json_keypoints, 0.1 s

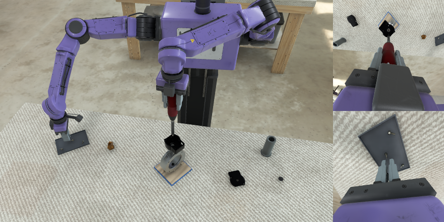R 419 -594 40, 2 -5 -100, 95 31 0, 9. L 490 -80 374, -1 0 -100, -17 -99 1, 35. Camera 1136 -5 1008, -69 -10 -72, -12 99 -3
{"right": {"points": [416.9, -588.0, 159.4, 404.9, -598.1, 39.5, 432.6, -589.1, 39.6]}, "left": {"points": [491.5, -79.5, 493.6, 485.5, -107.3, 373.8, 494.8, -52.9, 373.4]}}

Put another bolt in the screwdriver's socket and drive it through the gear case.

{"right": {"points": [416.8, -587.8, 159.6, 404.6, -598.0, 39.7, 432.7, -588.9, 39.8]}, "left": {"points": [492.2, -79.0, 481.9, 489.3, -89.7, 361.9, 492.7, -69.7, 361.8]}}
